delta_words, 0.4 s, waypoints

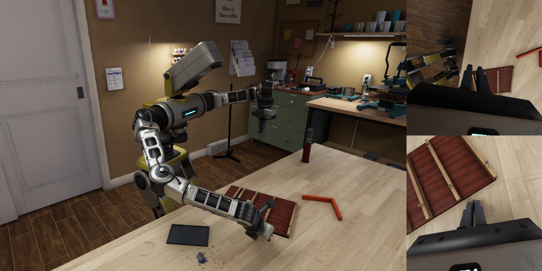R 229 662 726, 47 77 44, 68 0 -74, 6. L 290 423 1157, 0 100 -1, 64 0 -77, 11. Base. Camera 679, 0 36 93, 100 0 0

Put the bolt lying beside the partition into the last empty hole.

R left 5 up 30 away 15 tipnear 5 ccw 7 tipright 5 close 6 L right 0 tipaway 0 B500500500
